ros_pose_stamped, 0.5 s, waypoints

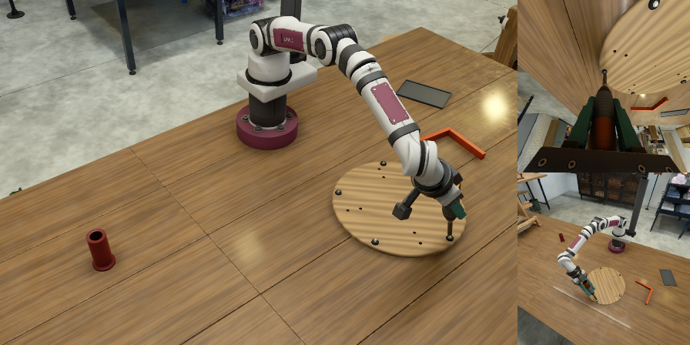R 557 39 133, 6 61 -79, -98 17 5, 32. Camera 895 -709 867, -59 45 -67, 60 80 1
pose: {position: {x: 0.5567, y: 0.0389, z: 0.1334}, orientation: {x: -0.604, y: 0.727, z: 0.229, w: 0.232}}
gripper: {position: 0.0323}

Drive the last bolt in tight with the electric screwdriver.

pose: {position: {x: 0.5058, y: -0.0157, z: 0.1522}, orientation: {x: -0.510, y: 0.828, z: 0.131, w: 0.189}}
gripper: {position: 0.0004}
